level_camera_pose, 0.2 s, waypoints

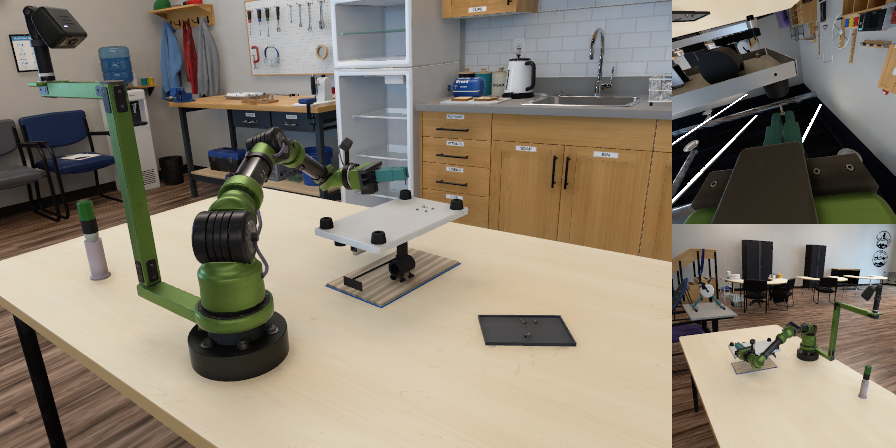R 142 299 1240, 85 -12 -51, 51 -2 86, 6. Camera 1258, -2 32 95, 100 6 0
R535575560585488449551498586006

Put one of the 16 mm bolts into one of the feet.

R535577560585487449551498586004
